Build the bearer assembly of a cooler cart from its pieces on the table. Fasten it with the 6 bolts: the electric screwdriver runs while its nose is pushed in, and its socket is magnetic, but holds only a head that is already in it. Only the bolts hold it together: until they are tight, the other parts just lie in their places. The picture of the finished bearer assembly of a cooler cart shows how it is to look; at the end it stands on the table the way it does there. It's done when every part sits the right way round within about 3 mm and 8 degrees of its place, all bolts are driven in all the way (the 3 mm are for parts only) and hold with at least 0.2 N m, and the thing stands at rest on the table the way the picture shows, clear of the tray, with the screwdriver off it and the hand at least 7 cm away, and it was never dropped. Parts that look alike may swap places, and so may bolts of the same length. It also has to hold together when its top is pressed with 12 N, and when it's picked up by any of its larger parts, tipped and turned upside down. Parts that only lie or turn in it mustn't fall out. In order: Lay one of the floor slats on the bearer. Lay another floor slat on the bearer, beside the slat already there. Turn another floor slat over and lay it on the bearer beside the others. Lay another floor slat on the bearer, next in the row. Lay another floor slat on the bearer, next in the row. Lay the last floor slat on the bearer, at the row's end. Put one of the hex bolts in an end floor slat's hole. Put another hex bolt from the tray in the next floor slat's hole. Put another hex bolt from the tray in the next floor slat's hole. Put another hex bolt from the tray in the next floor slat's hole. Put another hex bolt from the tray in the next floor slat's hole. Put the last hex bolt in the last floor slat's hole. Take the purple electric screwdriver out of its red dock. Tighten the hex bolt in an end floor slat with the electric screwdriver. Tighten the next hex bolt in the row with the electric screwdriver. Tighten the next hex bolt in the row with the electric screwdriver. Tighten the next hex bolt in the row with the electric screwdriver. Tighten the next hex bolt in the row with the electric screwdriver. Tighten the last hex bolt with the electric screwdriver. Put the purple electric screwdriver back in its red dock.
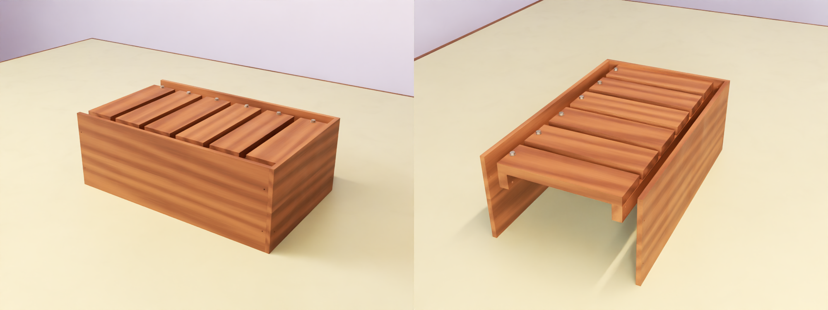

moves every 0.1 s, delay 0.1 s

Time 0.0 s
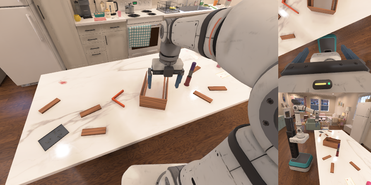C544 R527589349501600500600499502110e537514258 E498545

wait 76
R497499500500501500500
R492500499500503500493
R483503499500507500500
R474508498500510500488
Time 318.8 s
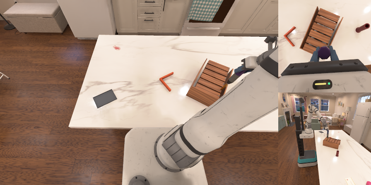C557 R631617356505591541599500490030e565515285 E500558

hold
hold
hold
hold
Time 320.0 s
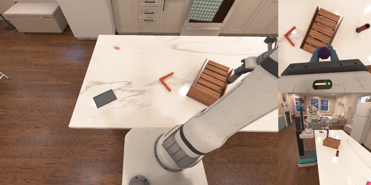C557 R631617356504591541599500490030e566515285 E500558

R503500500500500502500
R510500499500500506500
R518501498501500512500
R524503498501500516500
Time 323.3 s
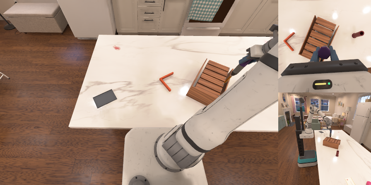C557 R638612367505592539599499489030e571518291 E500558

R500504499
R500503500
R500503500
R499505500
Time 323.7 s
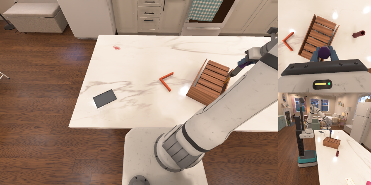C557 R638614367505592540599499489030e571519292 E500558

hold
R500502500
R500500500
hold
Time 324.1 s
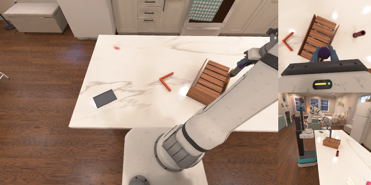C557 R638615367505592540599499489030e572519292 E500558

hold
hold
hold
hold
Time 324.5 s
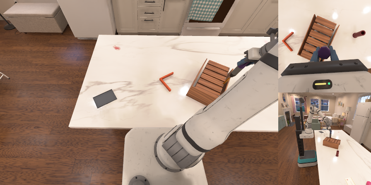C557 R638615367505592540599499489030e571519292 E500558

R500502500
R500504500
R500505500
R500505500
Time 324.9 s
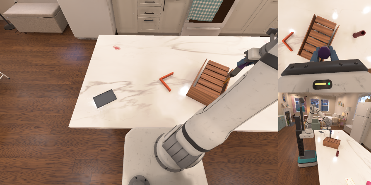C557 R638615367505592540599499489030e572519292 E500558

hold
R500504500
hold
R500504500
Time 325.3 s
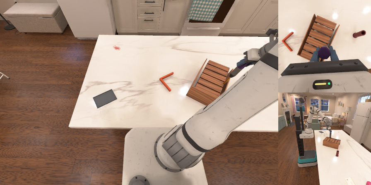C557 R638616367505592540599499489030e572519292 E500558

hold
hold
R500504500
hold
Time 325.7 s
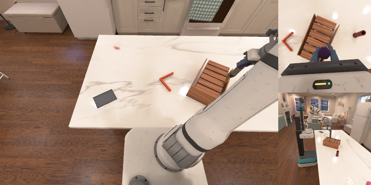C557 R638616367505592540599499489030e572519292 E500558

hold
hold
R500504500
hold
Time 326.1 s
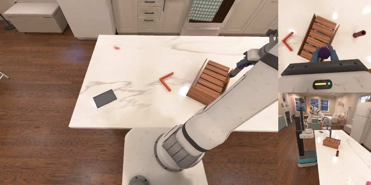C557 R638616367505592540599499489030e572519292 E500558

hold
hold
R500504500
hold
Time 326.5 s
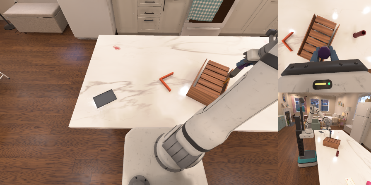C557 R638616367505591540599499489030e572519292 E500558

hold
R500504500
hold
hold
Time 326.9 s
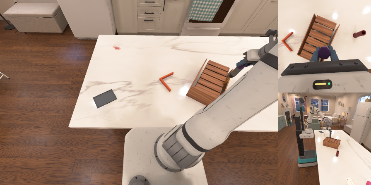C557 R638616367505591540599499489030e572519292 E500558

R500504500
hold
hold
R500504500
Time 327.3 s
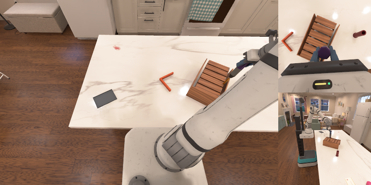C557 R638617367505591540599499489030e572519292 E500558

hold
hold
R500504500
hold
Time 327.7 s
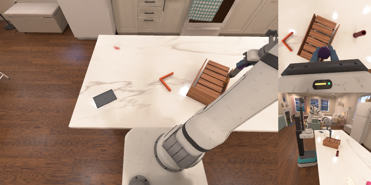C557 R638617367505591540599499489030e572519292 E500558

hold
R500504500
hold
R500504500
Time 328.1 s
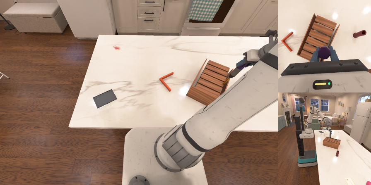C557 R638617367505591540599499489030e572519292 E500558

hold
R500504500
hold
R500504500
